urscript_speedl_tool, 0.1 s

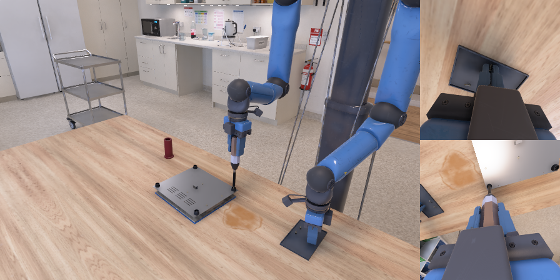R 94 484 908, -1 100 0, -63 -1 78, 33. L 326 678 674, 5 100 -2, -46 1 -89, 6. Base. Camera 694, 0 44 90, 100 0 0

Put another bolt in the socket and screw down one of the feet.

speedl(in_tool([0.000, 0.000, 0.000, 0.00, 0.00, 0.00]), a=5) # right
rq_move(193) # right
speedl(in_tool([-0.005, 0.000, -0.004, 0.00, 0.00, 0.00]), a=5) # left
rq_move(237) # left
set_base([0.000, 0.000, 0.00])
